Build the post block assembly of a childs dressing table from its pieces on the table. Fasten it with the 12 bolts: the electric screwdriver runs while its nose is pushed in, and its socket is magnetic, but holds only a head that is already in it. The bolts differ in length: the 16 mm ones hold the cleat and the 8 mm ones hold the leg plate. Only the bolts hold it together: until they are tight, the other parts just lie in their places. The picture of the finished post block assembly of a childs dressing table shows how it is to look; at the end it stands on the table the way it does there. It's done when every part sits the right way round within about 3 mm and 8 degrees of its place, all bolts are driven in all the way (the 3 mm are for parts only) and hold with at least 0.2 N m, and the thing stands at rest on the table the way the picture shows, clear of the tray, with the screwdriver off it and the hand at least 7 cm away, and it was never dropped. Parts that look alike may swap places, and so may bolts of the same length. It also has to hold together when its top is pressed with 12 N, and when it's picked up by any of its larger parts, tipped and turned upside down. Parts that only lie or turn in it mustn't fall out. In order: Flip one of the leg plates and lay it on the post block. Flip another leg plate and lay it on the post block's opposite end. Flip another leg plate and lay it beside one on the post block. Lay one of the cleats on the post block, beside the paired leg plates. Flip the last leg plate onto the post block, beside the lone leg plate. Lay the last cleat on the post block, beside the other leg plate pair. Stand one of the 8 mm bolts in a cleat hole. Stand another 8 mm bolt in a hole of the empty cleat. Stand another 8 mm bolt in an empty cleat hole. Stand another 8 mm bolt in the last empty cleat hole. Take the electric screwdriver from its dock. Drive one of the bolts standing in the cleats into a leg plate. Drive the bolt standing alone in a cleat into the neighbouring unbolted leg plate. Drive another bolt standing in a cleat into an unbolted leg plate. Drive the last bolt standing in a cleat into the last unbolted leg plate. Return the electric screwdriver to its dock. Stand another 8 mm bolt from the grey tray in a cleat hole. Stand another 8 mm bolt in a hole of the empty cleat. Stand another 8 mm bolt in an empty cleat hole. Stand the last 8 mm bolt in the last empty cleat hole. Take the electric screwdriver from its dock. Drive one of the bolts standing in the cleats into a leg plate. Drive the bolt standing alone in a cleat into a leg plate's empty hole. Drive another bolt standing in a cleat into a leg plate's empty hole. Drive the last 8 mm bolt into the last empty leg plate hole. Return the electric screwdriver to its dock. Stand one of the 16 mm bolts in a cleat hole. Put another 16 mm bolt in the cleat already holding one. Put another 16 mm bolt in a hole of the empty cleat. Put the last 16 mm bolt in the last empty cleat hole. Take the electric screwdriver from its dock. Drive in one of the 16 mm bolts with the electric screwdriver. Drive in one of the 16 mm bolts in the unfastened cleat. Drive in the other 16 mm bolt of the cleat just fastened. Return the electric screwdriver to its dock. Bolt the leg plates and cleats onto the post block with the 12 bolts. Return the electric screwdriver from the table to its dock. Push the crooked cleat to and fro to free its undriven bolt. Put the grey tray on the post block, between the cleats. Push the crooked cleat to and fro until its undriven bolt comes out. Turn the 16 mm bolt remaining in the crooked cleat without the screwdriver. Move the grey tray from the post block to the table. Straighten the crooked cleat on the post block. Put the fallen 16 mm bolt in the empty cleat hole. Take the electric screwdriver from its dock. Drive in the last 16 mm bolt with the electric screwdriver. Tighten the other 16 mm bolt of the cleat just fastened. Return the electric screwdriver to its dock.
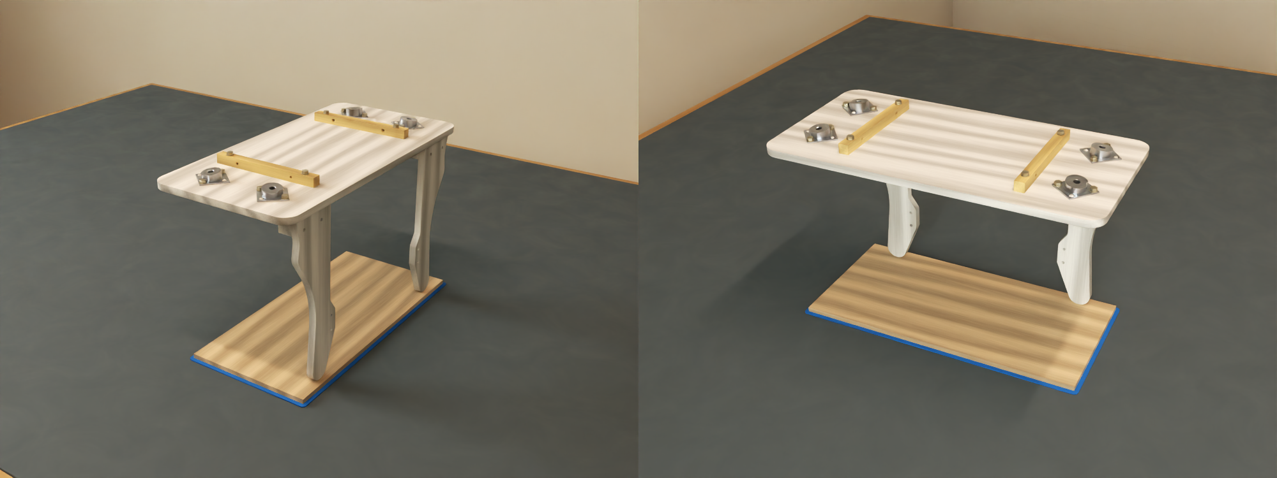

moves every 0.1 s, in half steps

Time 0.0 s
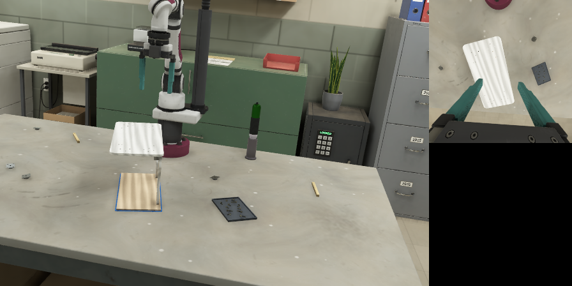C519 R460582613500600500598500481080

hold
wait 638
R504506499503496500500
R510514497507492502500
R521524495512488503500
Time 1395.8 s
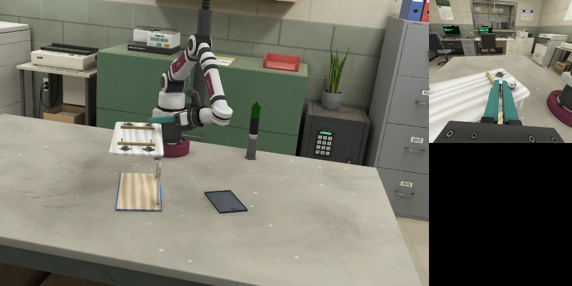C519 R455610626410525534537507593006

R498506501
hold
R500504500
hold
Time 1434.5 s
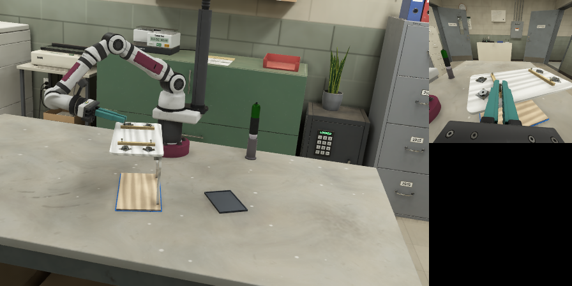C519 R435611623597515482480507402006

R500504500501500502500
R500504500
hold
hold
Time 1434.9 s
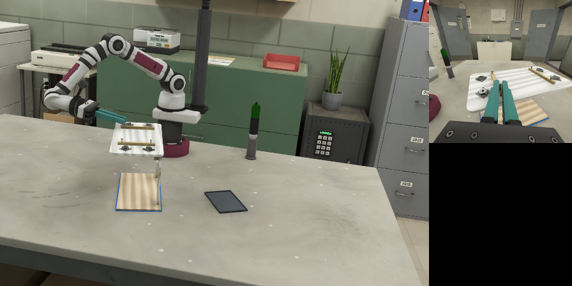C519 R435612623597516482480507402006

hold
hold
hold
hold
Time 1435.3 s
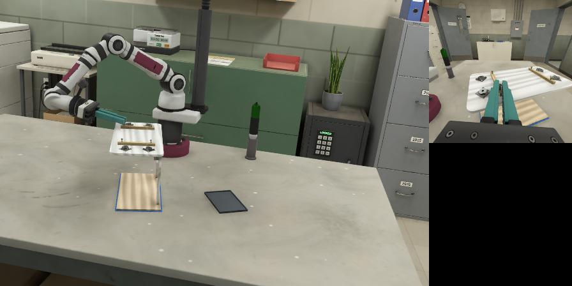C519 R435611623597516482480507402006

hold
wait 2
R500502500
R500506500
R500506500
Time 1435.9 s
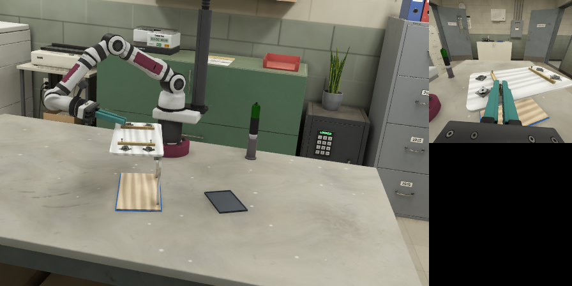C519 R435612623597516482480507402006

R500506500
hold
R500500500500500500514
R500500500500500500507
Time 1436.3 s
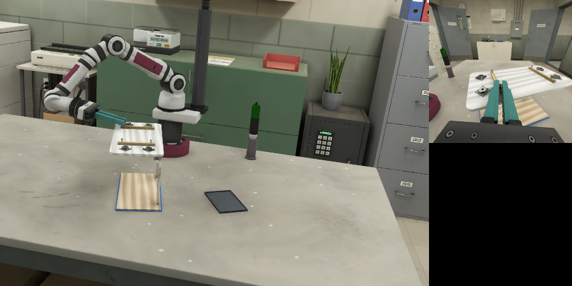C519 R435613623597516482480507402006

hold
hold
hold
hold
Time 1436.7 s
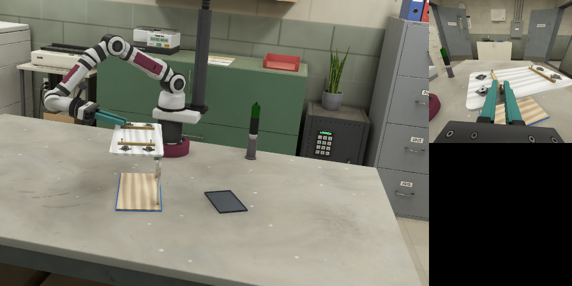C519 R435613623597516482480507402013

hold
hold
hold
hold
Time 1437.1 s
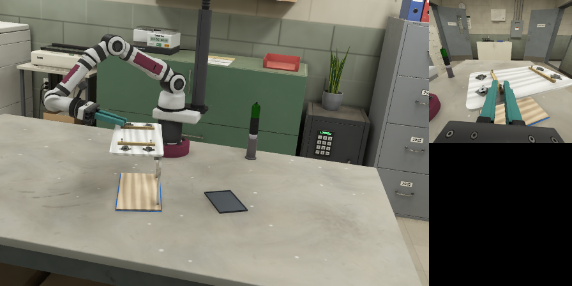C519 R435613623597516482480507402013

hold
hold
hold
hold
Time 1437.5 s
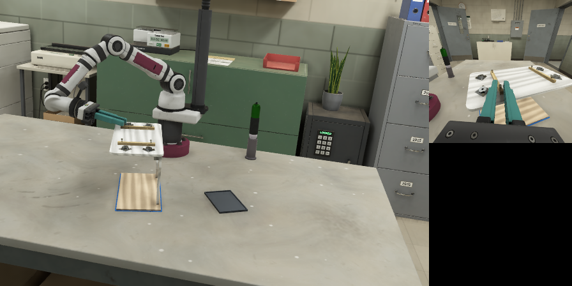C519 R435613623597516482480507402013

hold
hold
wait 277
R497496500
R497492500
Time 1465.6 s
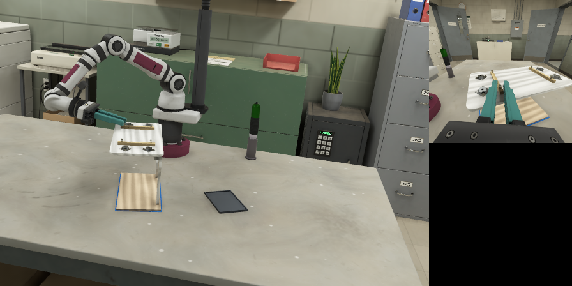C519 R435613623597516482480507402013

R496482501
R494472499500498500500
R502468496502494503500
R517470490505488504500
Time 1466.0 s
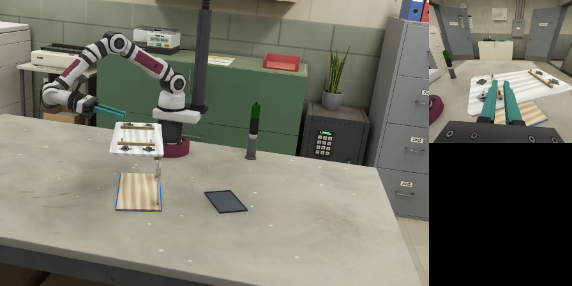C519 R435607622597518485483508402013

R538478484508480507500
R558490477510472510500
R571498475511470512500
R579502476511468512500
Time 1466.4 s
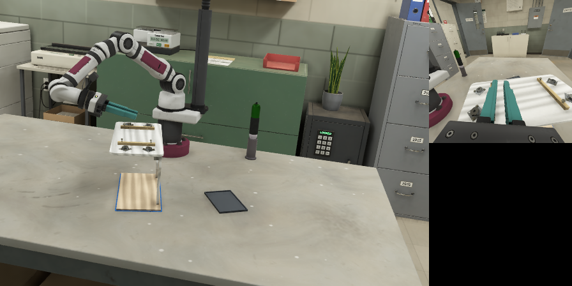C519 R447605618596526506502515401013

R585502480511468514500
R587504483509468516500
R589504486508470517500
R590502490507470520500
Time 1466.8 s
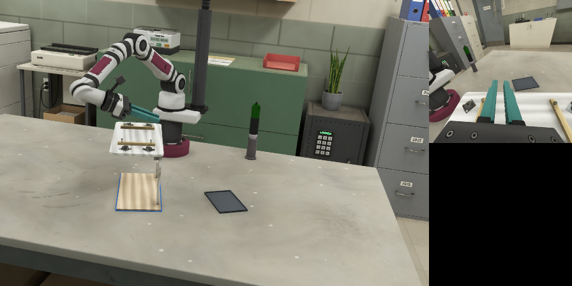C519 R463605615590534527521522405013

R592502494505470521500
R592506494504470519500
R594508495503470520500
R594508500503470520500
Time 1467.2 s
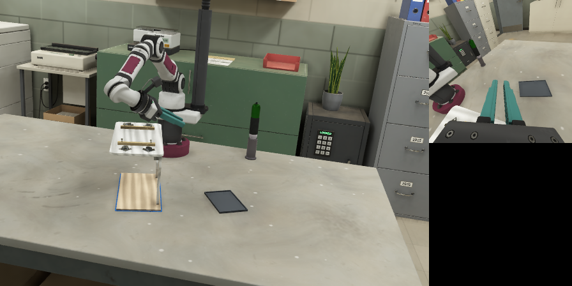C519 R483606614575546548538530412013

R596508506501470522500
R597510510498472521500
R598508515497472522500
R599508516494472522500
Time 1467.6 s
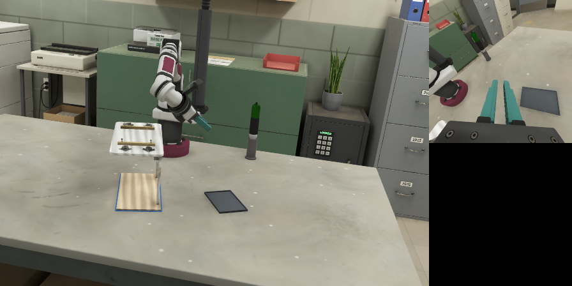C519 R506608617551559563552537423013

R600508521494474522500
R599508523493476520540
R597508530490478520540
R592508534487478520540
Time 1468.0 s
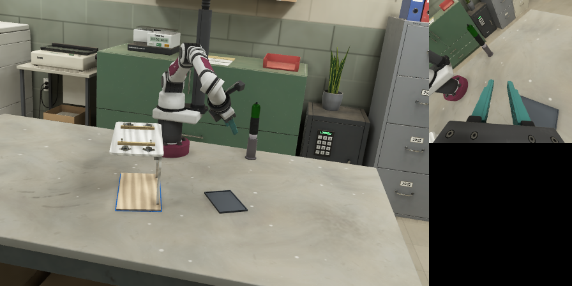C519 R526610623529569566559541431037

R590510538487478520528
R590512540488480517500
R589512546486482515500
R587512550485482516500
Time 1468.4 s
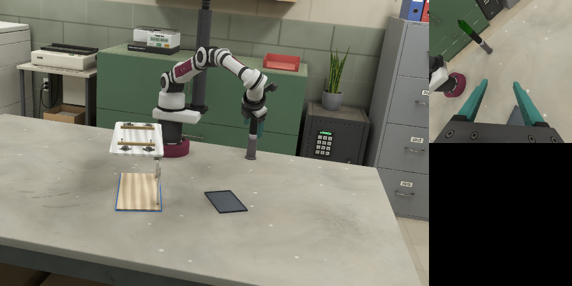C519 R542612631511577563563543436058

R586512556483484518500
R584512560484484515500
R580512565482486513500
R574512567482486513500
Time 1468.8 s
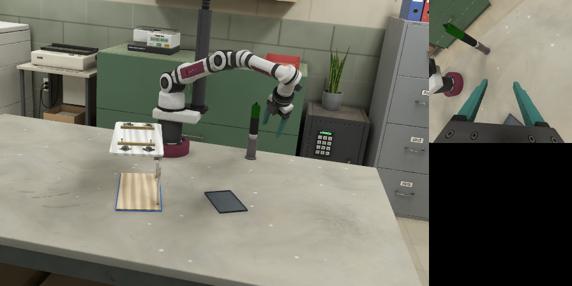C519 R559615643494585553566543438058

R570512570482488513500
R564514577482490513500
R556514583481490512500
R548516589481490514500
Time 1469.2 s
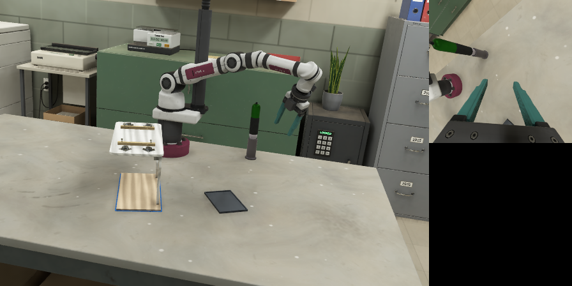C519 R573618662480591537567540438058

R539518593479492515500
R529522593478494517500
R518522594478494517500
R506522595477496519500
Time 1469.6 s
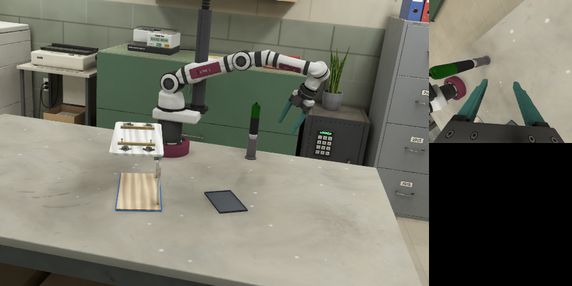C519 R578622682467592520565538435058

R494520592473496520500
R486520588471498521500
R478520578470498520500
R474522569469498518500
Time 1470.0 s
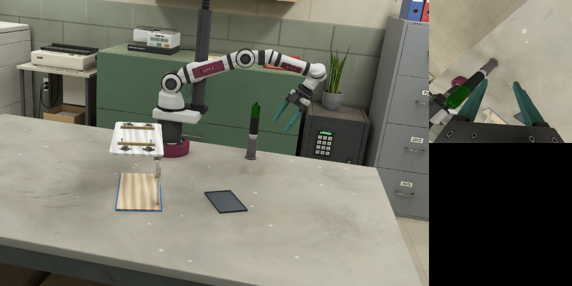C519 R575626698454589502562533429058

R471520559468496517500
R468520551468498514500
R467522547466498511500
R469522543464496509500
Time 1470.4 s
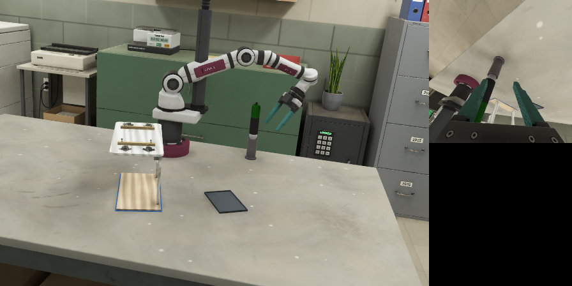C519 R569631709446582479561520423058

R469520535465496506500
R467518527468496504500
R469514515474496502500
R474510505480496500500
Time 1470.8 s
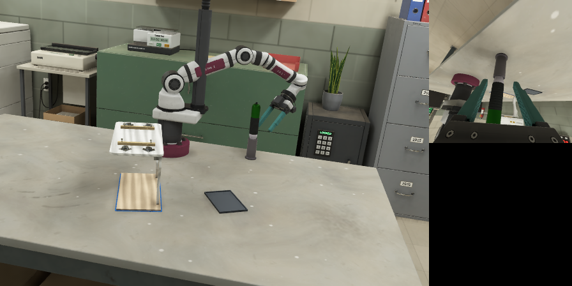C519 R562635714446572457563502423058

R478506497487498500500
R480504493
R488502494
hold
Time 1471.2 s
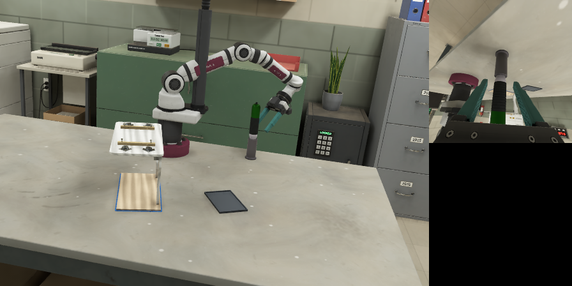C519 R558636713446571454564499423058

hold
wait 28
R499500498500500500494
R495500496
R490502490500500500488
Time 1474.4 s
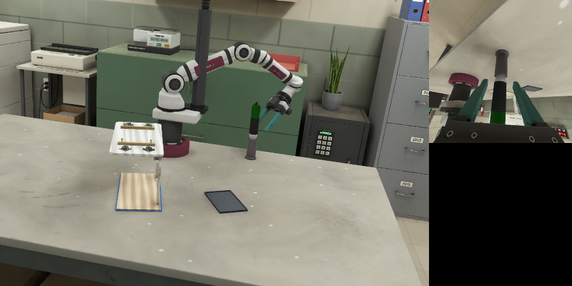C519 R558636713446571454564499423057

R484504485
R476504478
R471508474
R468508474
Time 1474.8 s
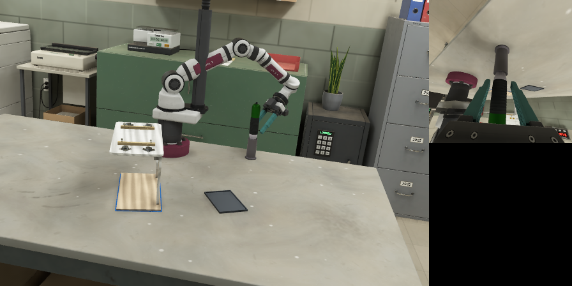C519 R553637709446571454564499423046

R471506477
R474504482
R484502489
R491500494
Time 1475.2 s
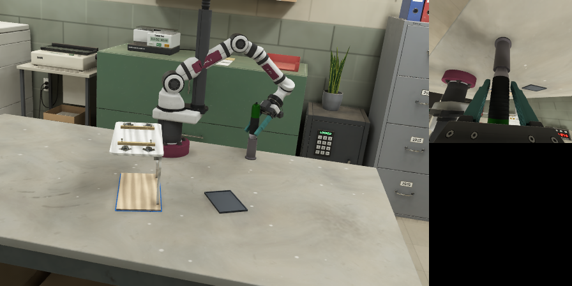C519 R548638705446571454564499423046

hold
hold
hold
R500500500500500500460
R500500500500500500460
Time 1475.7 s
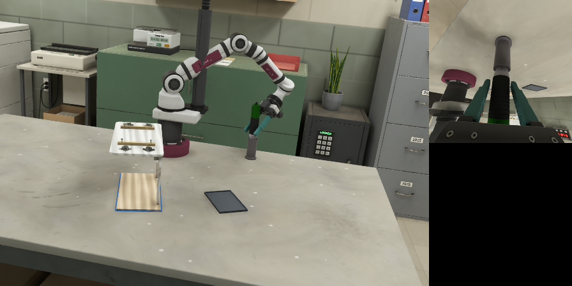C519 R548638704446571454564499423046

R500500500500500500460
R500500500500500500462
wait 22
R500498500
R500492500
R500480500
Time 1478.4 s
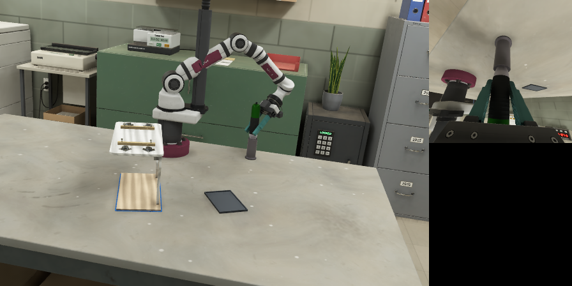C519 R548638704446571454564499423035

R500464500
R500444500
R498424501
R499416496
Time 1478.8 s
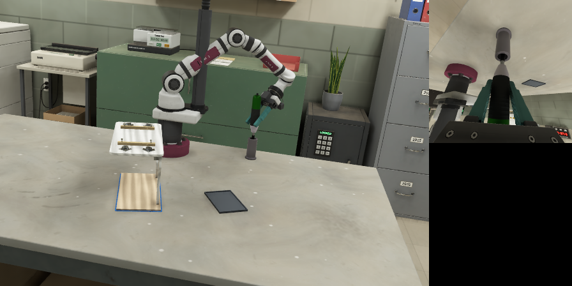C519 R547627704446571455564499423035

R502424483
R507436462503502500500
R508452437504502499500
R508468417503502498500
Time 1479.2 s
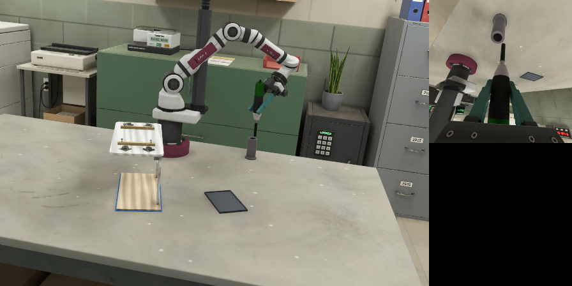C519 R548613697446573457563501422035

R506480404502502496500
R503486396504504495500
R496486394504504495500
R490486393502502496500
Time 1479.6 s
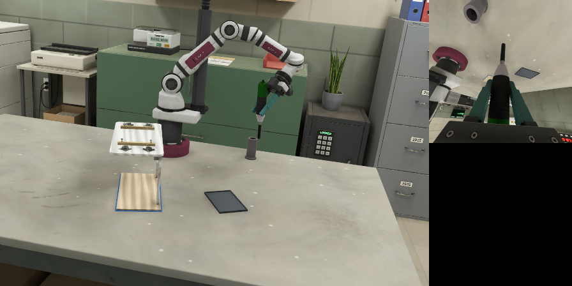C519 R549610679447575461561502421035

R483484393500500497500
R477482395499502496500
R470480395499502496500
R464478397
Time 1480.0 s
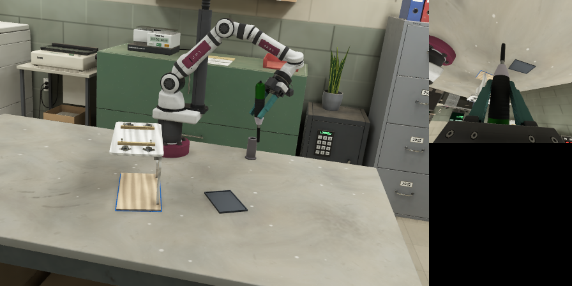C519 R544607654449578464559501419035

R461478400499502498500
R457478402
R450480405499502498500
R443480410496502498500
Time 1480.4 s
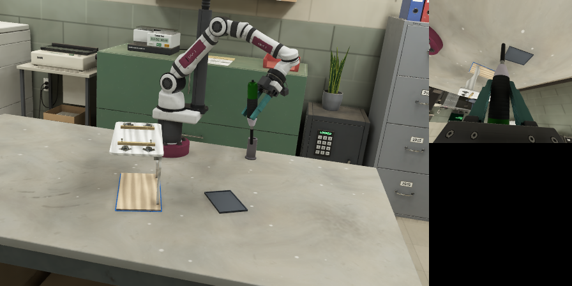C519 R537603636449579465558501418035

R437478412
R431476414496502501500
R426476418
R423476423496502501500
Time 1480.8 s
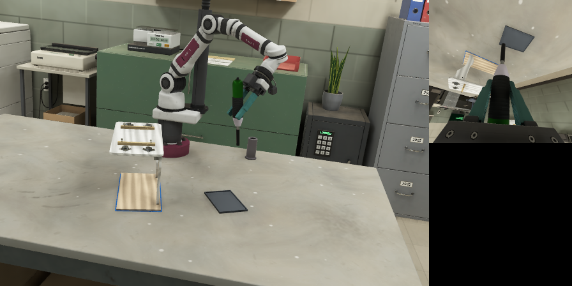C519 R521598616449579465556500417035

R419476428497504502500
R416474433495504504500
R412474436495502504500
R410474440495502504500
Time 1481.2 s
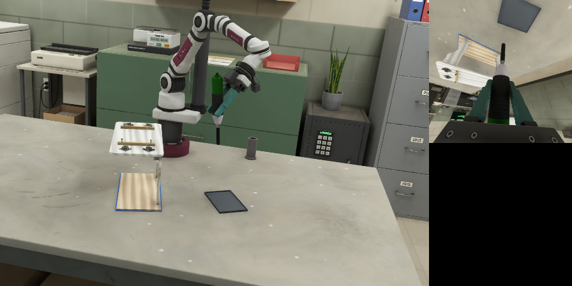C519 R504593601447577465554499416035

R408472446496504505500
R407470452496504505500
R404470454495502506500
R402472458496502508500
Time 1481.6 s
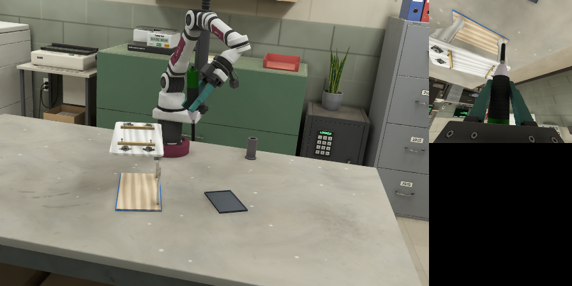C519 R484588590444575465552499415035

R401472467496504508500
R404474472498504507500
R413482480498502507500
R429492485498502507500
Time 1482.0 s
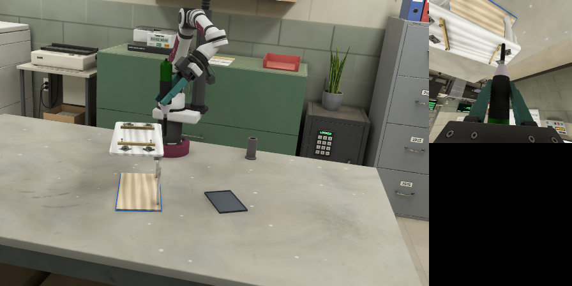C519 R464584584440572465550500413035

R452502493
R475510496
R490512500
R497508500
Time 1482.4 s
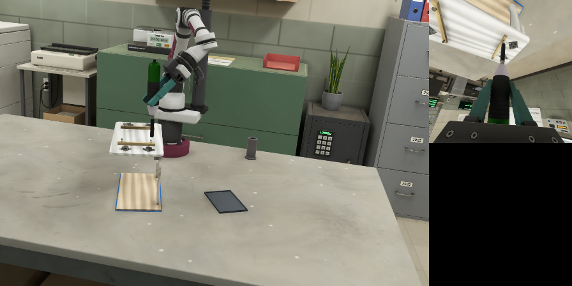C519 R457585583438571465549500413035

hold
R502500499
hold
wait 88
R498498501
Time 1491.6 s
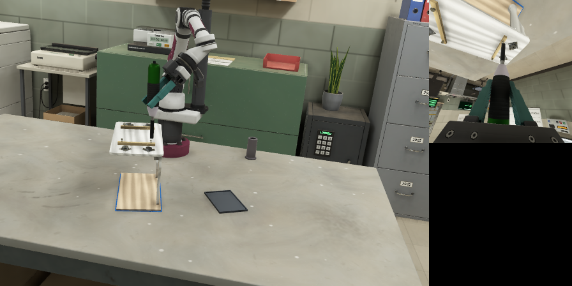C519 R457586583439571465550500413035

R498500501
R496502501
R496502501
R498504501
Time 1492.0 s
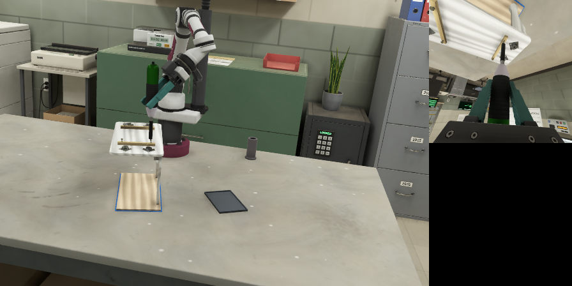C519 R456587583439571465550500413035

R500506500
R500506500
R500504500
hold
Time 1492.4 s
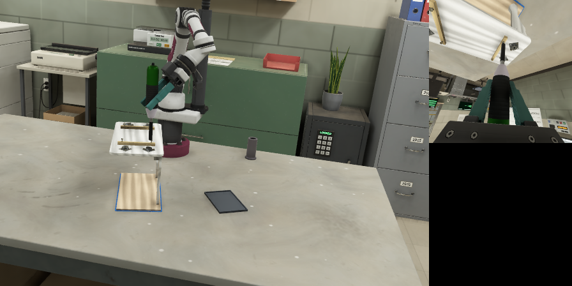C519 R456587583439571465550500413035

R502506499
R504504499
hold
R503502500
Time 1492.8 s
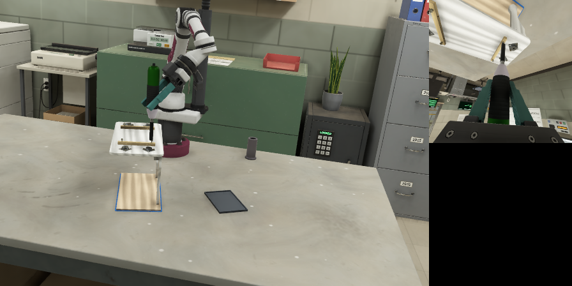C519 R457588583438571465550500413035

hold
hold
hold
hold
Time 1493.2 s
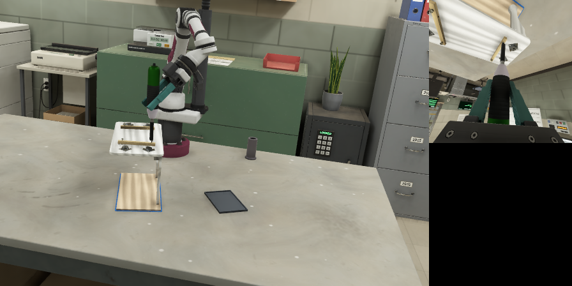C519 R457588583438571465550500413035

hold
hold
hold
hold
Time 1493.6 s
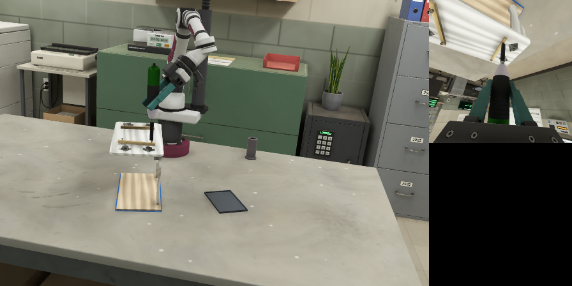C519 R457588583438571465550500413035

hold
hold
hold
hold
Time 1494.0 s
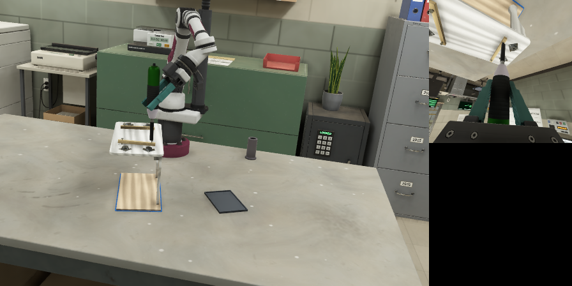C519 R457588583438571465550500413035

hold
hold
hold
hold
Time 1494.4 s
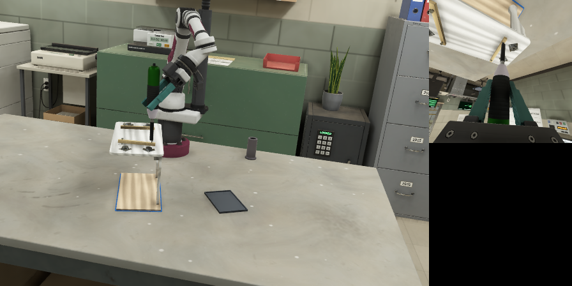C519 R457588583438571465550500413035

hold
hold
hold
hold
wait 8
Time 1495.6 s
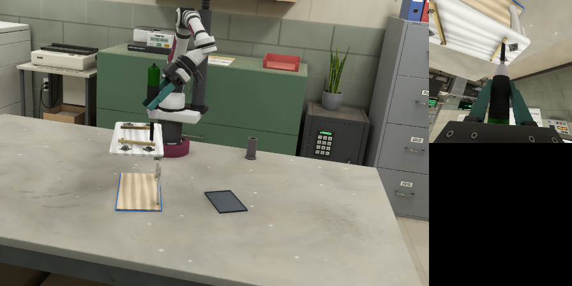C519 R457588583439571465550500413035

hold
hold
hold
hold
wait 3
